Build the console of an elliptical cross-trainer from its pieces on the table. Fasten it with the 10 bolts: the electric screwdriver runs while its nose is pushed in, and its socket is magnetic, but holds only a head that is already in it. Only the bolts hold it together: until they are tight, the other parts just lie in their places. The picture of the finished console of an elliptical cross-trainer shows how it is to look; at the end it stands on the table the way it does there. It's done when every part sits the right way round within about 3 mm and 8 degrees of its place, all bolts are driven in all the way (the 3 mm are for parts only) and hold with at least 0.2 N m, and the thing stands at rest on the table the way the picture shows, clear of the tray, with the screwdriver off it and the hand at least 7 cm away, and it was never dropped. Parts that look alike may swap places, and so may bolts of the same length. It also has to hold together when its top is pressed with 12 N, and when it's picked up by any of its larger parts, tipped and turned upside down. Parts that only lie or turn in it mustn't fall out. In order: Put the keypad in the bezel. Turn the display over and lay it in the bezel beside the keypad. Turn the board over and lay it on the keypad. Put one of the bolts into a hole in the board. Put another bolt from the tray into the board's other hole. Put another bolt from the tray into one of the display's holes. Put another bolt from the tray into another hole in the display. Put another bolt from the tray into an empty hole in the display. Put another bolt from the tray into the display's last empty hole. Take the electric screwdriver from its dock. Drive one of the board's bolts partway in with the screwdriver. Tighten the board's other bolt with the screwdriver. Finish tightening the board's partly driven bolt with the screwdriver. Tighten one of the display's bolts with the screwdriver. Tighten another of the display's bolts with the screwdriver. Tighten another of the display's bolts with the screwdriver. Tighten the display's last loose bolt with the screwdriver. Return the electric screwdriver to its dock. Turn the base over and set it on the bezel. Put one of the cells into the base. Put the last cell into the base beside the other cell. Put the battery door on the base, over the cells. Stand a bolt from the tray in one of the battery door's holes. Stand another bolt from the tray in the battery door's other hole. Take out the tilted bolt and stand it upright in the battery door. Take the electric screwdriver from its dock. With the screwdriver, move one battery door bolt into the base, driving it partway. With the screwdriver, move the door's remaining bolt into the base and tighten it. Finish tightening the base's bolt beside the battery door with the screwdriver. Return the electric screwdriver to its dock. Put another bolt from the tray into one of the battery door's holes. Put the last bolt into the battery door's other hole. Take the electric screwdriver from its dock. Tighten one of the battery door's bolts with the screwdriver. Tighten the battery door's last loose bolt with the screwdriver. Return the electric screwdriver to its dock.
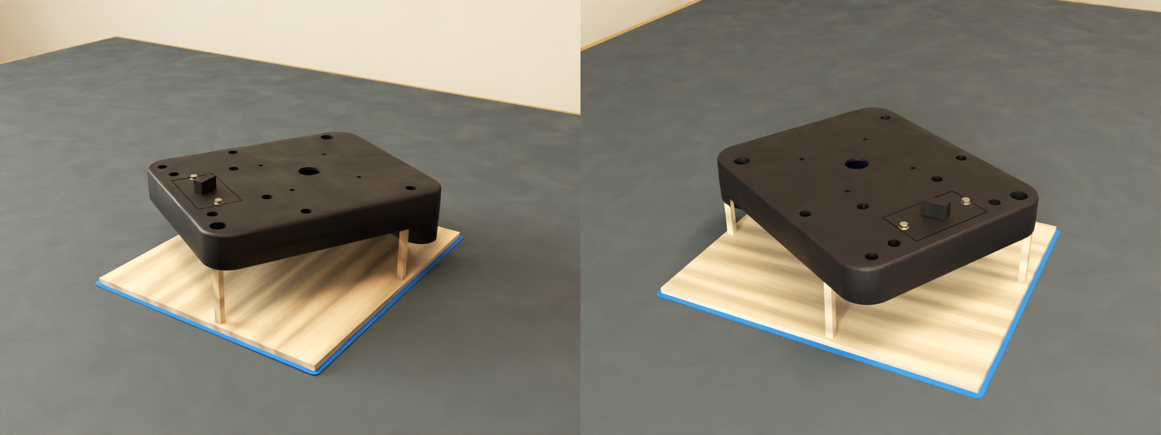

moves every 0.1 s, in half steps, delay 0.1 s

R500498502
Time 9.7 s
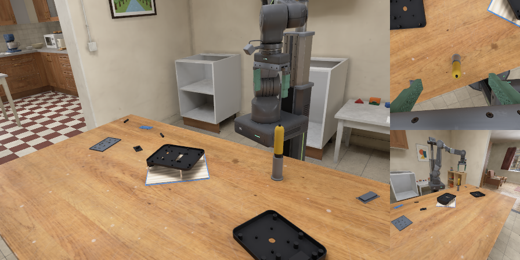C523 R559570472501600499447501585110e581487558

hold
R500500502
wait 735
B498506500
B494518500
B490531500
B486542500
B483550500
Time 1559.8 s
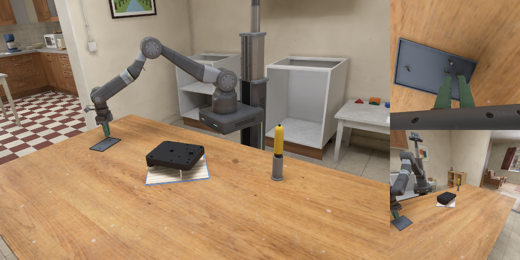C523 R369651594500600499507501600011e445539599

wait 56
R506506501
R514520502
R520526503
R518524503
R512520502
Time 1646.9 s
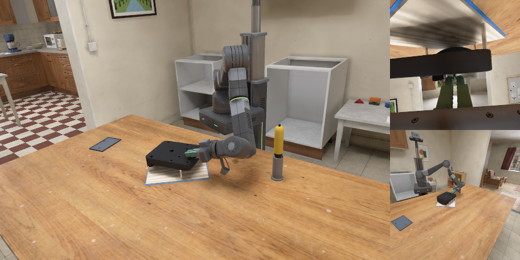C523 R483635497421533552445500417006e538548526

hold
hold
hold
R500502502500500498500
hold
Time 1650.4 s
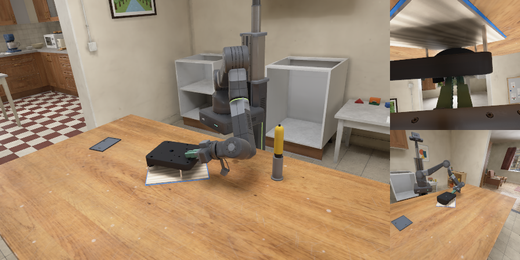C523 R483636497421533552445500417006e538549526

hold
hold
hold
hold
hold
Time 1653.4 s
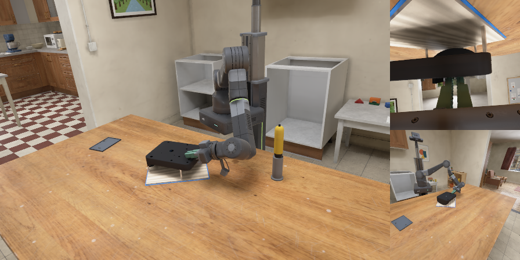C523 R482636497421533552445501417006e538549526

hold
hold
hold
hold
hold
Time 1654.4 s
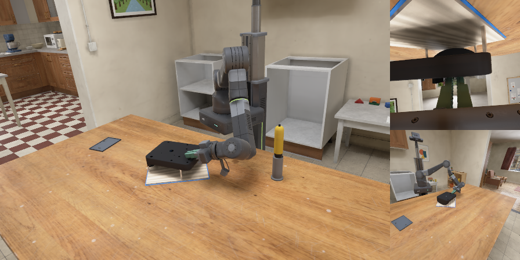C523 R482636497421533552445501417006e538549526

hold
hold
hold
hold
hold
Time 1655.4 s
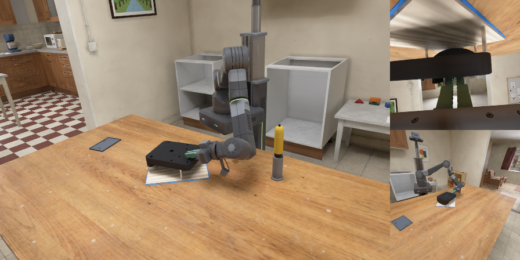C523 R482636497421533552445500417006e538549526

hold
hold
hold
hold
hold
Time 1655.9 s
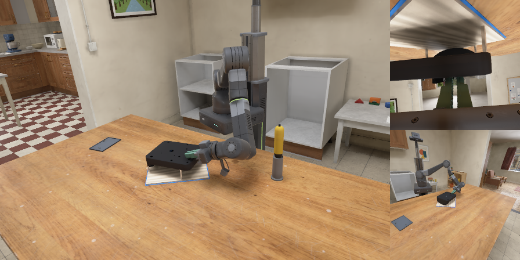C523 R482636497421533552445500416006e538549526

hold
hold
hold
hold
R497498504
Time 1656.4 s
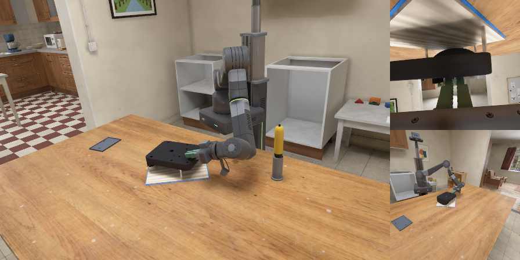C523 R482636497421533552445500416006e538549526

R497496504
R497498504
R500502502
R500502502
hold
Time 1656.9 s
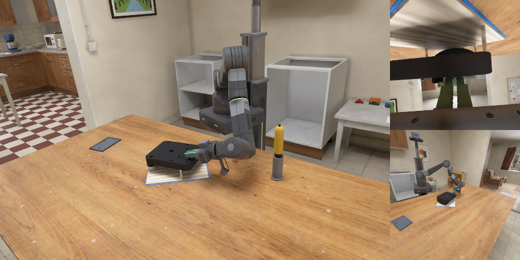C523 R482636497421533552445501417006e537549526

hold
hold
hold
hold
hold
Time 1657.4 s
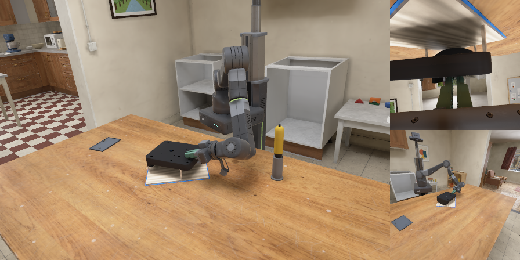C523 R482636497421533552445501417006e537549526

hold
hold
hold
hold
hold
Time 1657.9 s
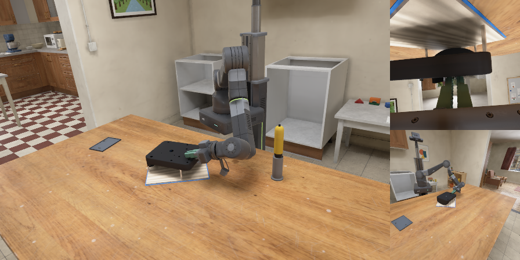C523 R482636497421533552445500417006e537549526

hold
hold
R500502502500500500511
hold
R499500504
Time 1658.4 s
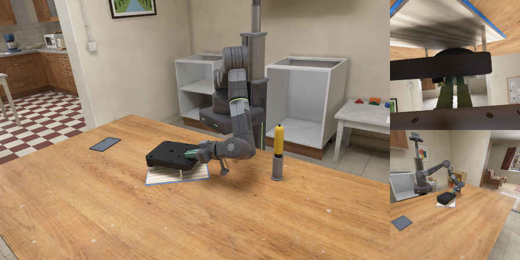C523 R482636497421532552445501417006e537549526

hold
hold
R502498502
hold
hold
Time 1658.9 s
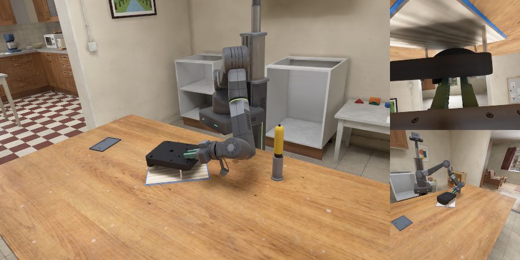C523 R482636497421533552445501417017e537549526

hold
R500496502
hold
hold
hold
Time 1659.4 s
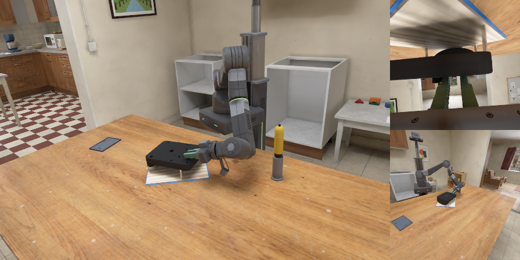C523 R482636497421533552445501417017e537549526

hold
hold
hold
hold
hold
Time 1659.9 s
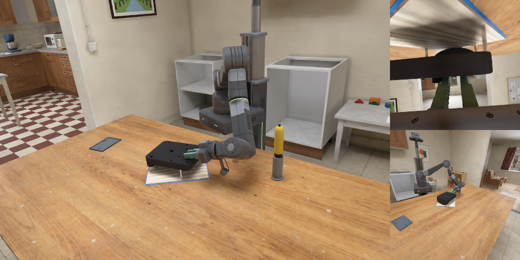C523 R482636497421533552445501417017e537549526

hold
hold
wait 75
R500492502
R500482502
R502476502
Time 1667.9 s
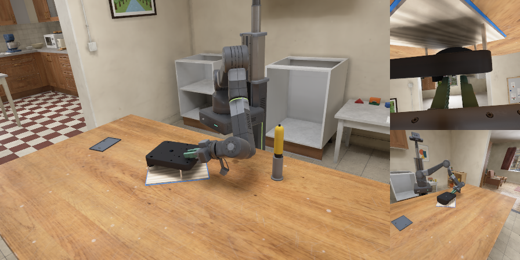C523 R482635497421533552445501417017e537548526

R502476502498500498494
R504484499497502495500
R507492497495506493500
R507504497497506495504
R504512501498502498500
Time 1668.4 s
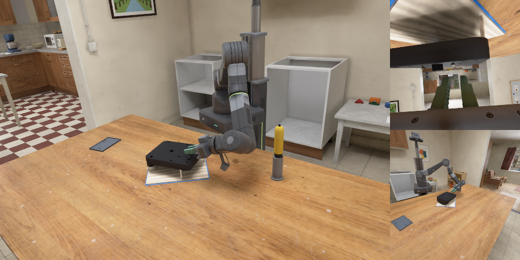C523 R483631496424537553443501418014e537545528

R502510502
hold
hold
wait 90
R499500504496504497500
R499502504493508493500
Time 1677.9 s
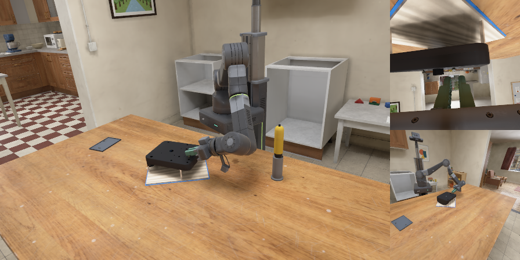C523 R483633496424537553443501418011e537546527

R499502504493508491500
R500502502493508491500
R500506502495506493500
R497508504
R499510504
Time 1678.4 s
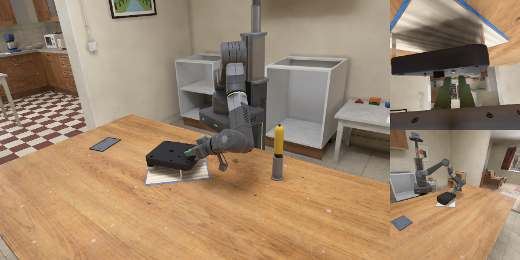C523 R483634496431546556437501422011e535545528

R499508504
R502504502
hold
hold
hold
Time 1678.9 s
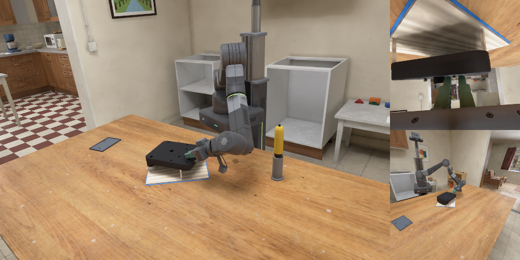C523 R483636496431546556437501422011e535546527

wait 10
R499498504500500500497
hold
hold
hold
R502498502500500500497
hold
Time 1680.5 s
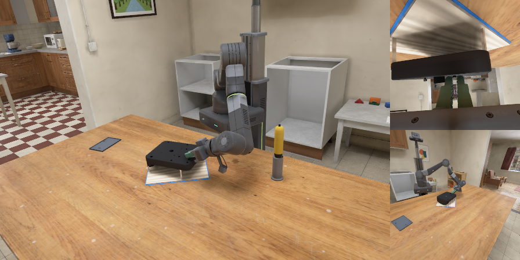C523 R483636496431546556437501422006e535546527

hold
R500500502
R500500502500500500505
R500498502
hold
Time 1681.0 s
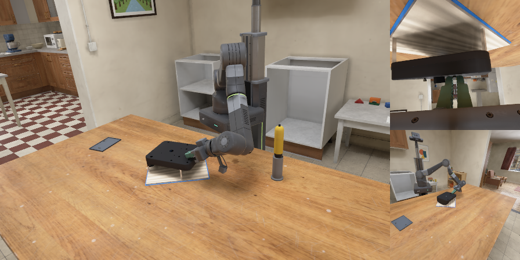C523 R483636496431545556437501422006e535546527

hold
hold
hold
hold
hold
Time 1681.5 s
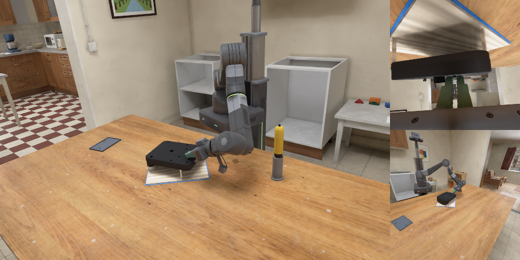C523 R483636496431546556437501422006e535546527

hold
hold
hold
hold
hold
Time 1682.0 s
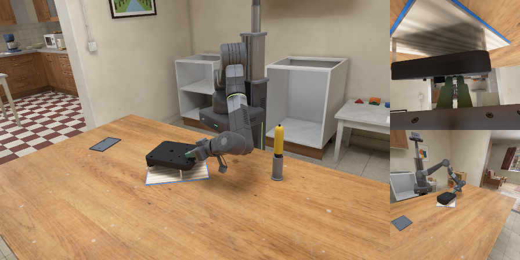C523 R483636496431546556437501422006e535546527

hold
hold
hold
hold
hold
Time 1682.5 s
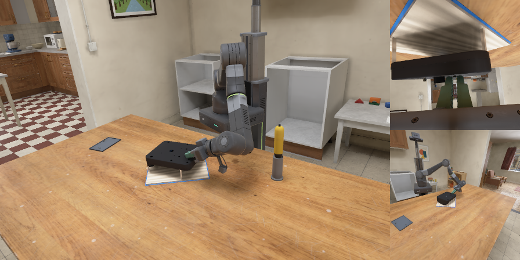C523 R483636496431546556437501422006e535546527

hold
hold
R500498502495500495500
R500498502488500486500
R498498502483500479500
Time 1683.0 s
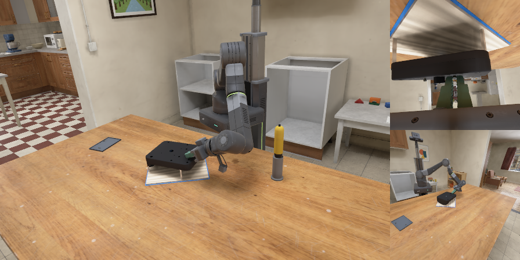C523 R483636496432549555437501422006e535545528

R497498504479500477500
R497498504479500477500
R499498504481500477500
R499496504486500484500
R500494502493500491500
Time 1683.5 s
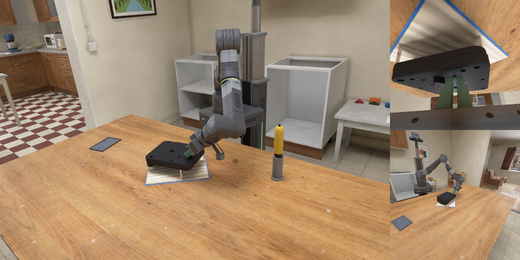C523 R482636497445571544437500422006e531533535

R502492498497500495500
R502490498
hold
hold
hold
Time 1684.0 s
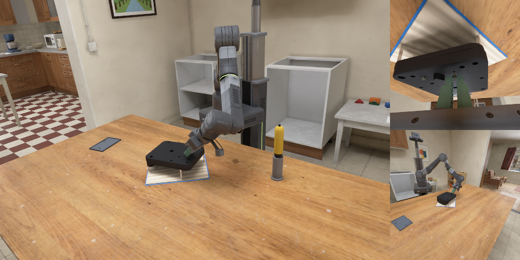C523 R483635496447573543437500422006e531530537

hold
hold
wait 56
R502492502
R501484504
R499478504500502498500
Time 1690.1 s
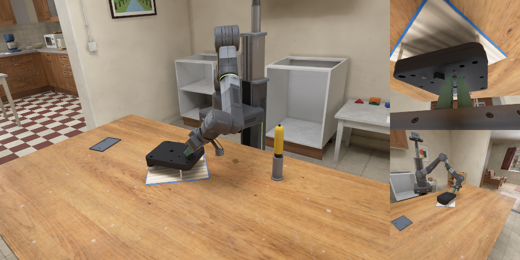C523 R483634496447573543437500422006e531530537

R497474506499506496500
R481470519497510491500
R453466541498514488500
R433470556497518483500
R428476558493522481500
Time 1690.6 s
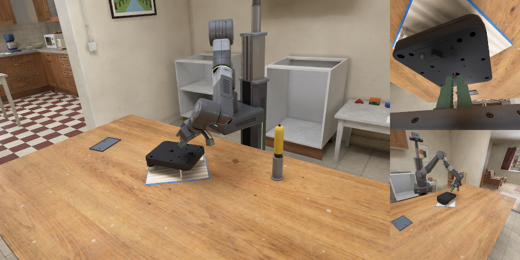C523 R475626502457578546431505428006e526524542

R428486560491522480500
R426494563493518483500
R425500565492516487500
R424502563490518486500
R424504563488518486500
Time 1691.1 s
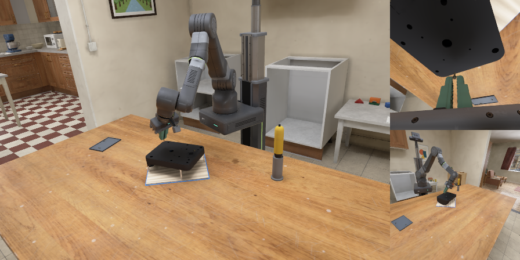C523 R454624519480587545420512442006e508517552

R421506565486518488500
R421506565485516490500
R422506563485516490500
R422506561485518490500
R422504561485518492500
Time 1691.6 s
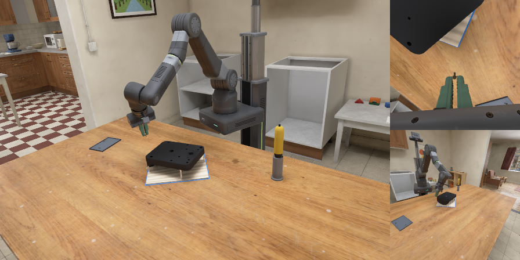C523 R432626536498594534412515454006e491516562

R424504561483516493500
R426506561483516493500
R426508563483516495500
R424510563483516495500
R422510561482516497500
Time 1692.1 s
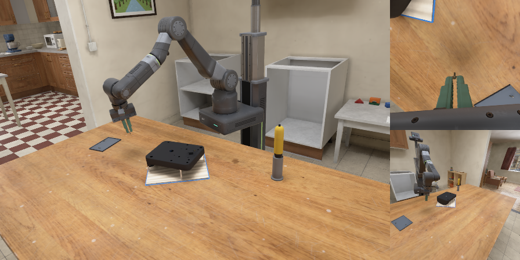C523 R410629552509598518407515466006e475518574

R420514561480516499500
R420512563482516501500
R423510565482516501500
R426510563481516503500
R424514561483516505500
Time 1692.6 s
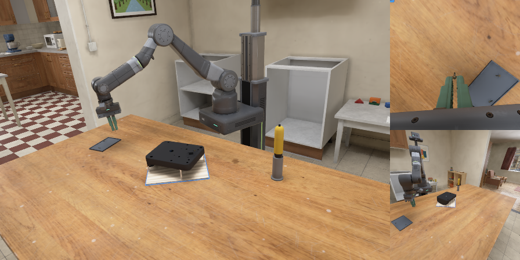C523 R388632570511599498403511479006e460524587

R426526557483516505500
R431540556481518507500
R444546548482516509500
R460546534487512508500
R477536517491508505500
